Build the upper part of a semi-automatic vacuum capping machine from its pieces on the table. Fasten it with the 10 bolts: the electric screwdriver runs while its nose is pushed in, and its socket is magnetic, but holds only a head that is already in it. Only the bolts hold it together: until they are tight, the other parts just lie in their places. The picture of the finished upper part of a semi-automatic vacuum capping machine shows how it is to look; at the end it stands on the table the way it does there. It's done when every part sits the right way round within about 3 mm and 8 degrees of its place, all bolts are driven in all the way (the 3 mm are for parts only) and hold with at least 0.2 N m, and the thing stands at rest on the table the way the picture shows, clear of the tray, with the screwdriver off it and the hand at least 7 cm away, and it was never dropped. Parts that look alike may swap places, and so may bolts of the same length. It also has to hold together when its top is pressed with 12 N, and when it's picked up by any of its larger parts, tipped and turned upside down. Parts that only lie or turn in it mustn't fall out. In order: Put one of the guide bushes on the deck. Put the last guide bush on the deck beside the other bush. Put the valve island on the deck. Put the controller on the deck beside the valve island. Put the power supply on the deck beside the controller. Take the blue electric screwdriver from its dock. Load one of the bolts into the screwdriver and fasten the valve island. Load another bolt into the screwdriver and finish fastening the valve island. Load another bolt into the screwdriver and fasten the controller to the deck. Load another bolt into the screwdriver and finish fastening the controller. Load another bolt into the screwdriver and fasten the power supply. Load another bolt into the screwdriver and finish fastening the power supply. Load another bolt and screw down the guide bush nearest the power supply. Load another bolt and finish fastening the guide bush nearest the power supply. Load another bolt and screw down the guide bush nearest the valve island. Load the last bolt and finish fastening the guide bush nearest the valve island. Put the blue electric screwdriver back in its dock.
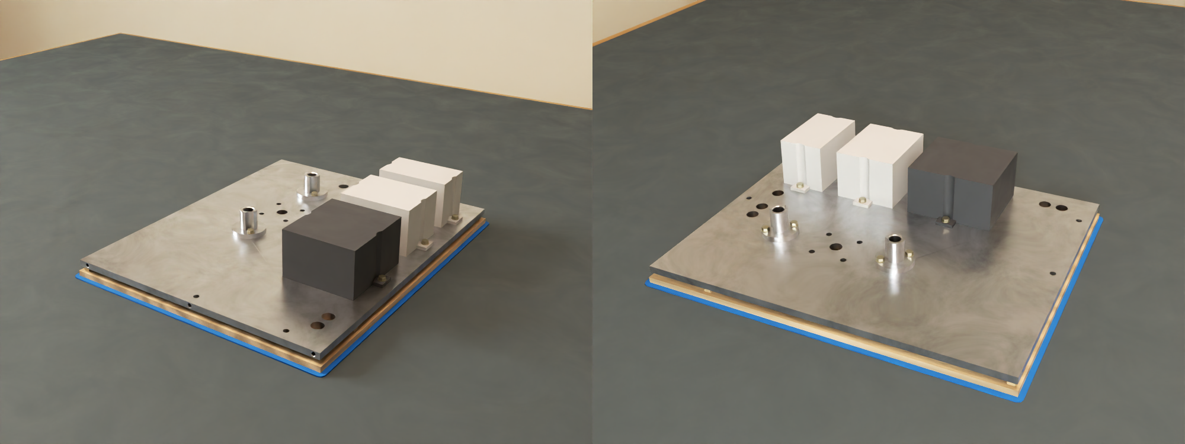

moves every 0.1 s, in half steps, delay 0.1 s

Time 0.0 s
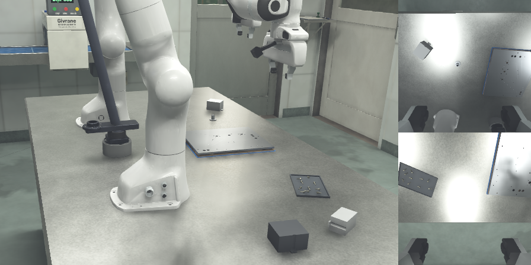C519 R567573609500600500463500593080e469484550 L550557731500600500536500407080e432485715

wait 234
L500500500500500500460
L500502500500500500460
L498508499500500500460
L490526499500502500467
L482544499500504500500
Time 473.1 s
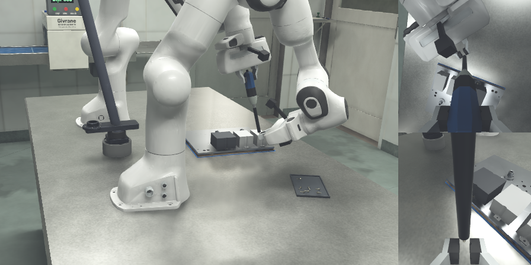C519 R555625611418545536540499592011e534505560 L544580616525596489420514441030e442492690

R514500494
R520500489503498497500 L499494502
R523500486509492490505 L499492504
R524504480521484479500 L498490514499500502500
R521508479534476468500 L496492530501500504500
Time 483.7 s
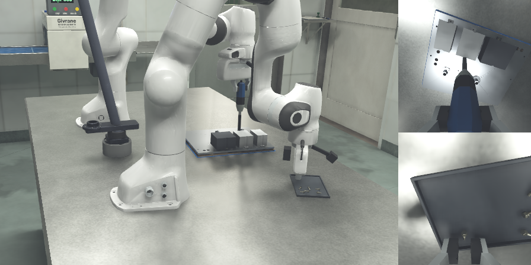C519 R582645576500600500478500402013e529499551 L541597655502600493419498442030e443490697

R502506501
R500506500
R500504500 L498498499
L499498498
R500502500
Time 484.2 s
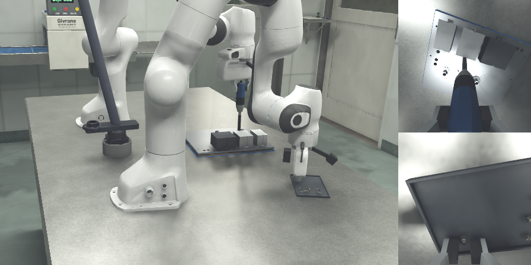C519 R582647576500600500478500402013e530500551 L541597655502600493419498442030e443490697

R500502500 L502498499
hold
L501500502
L499500502
L498500501
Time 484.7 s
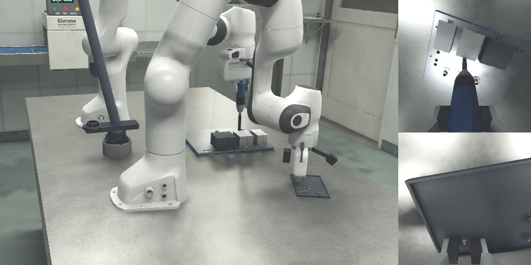C519 R582647576500600500478500402013e530501551 L541597655502600493419498442030e443490697

L496500499
L499500498
hold
L502500499
L502500501
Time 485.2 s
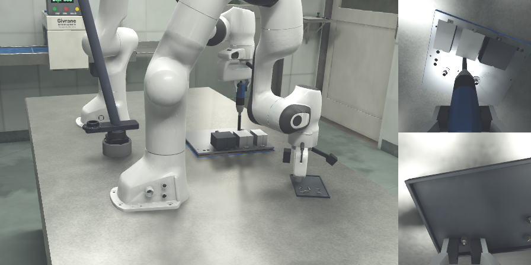C519 R582647576500600500478500402013e530501551 L541598655502600493419498442030e443490697

hold
hold
L500500500
hold
hold
hold
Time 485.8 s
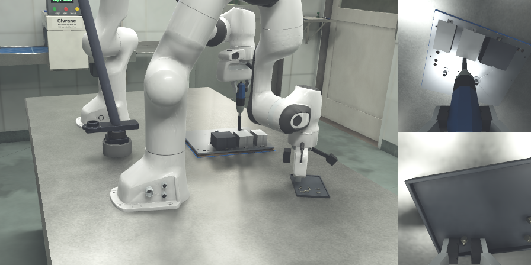C519 R582647576500600500478500402013e530501551 L541598655502600493419498442030e443490697

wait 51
R500500500500500500497
hold
hold
hold
R500500500500500500497
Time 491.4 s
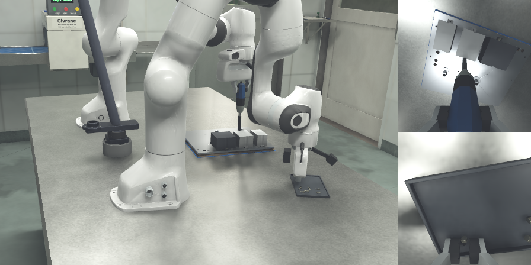C519 R582647576500600500478500402010e530501551 L541598655502600493419498442030e443490697

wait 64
L500500500
R502500501 L500502500
R508498500 L500502500
R511498499 L500502500
R508500500 L500504500
